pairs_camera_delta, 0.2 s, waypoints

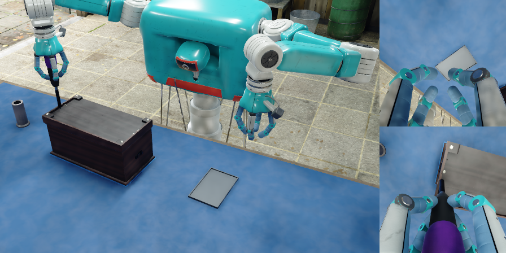R -418 -158 1248, 1 84 55, 49 48 -73, 22, tips 0 -18 122, 18 0 122, 0 18 122, -17 0 122. L 161 13 1022, -1 82 57, -39 52 -76, 24, tips 0 19 123, 19 0 123, 0 -19 123, -19 0 123. Base. Camera 837, 0 -83 -56

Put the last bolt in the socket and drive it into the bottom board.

R: position x=+0 y=+3 z=+2 rotation rx=-0.1 ry=+0.0 rz=+0.0 grip=-14 thumb thumb_x=-1 thumb_y=+24 thumb_z=-14 index index_x=-31 index_y=-3 index_z=-21 middle middle_x=-5 middle_y=-33 middle_z=-23 ring ring_x=+34 ring_y=-3 ring_z=-26 | L: position x=+0 y=-2 z=+0 rotation rx=+0.2 ry=-0.5 rz=+0.0 grip=-1 thumb thumb_x=+0 thumb_y=+0 thumb_z=+0 index index_x=+0 index_y=+0 index_z=+0 middle middle_x=+0 middle_y=+1 middle_z=+0 ring ring_x=+1 ring_y=+0 ring_z=+0 | base forward=-1 left=+0 turn_left=+0.0
